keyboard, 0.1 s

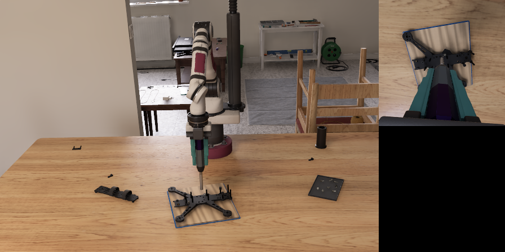R -2 674 1306, -1 100 0, 100 0 -8, 28. Camera 830, -2 38 92, 100 6 0

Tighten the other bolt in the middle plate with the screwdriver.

> a10 r2 s10 e4 x28
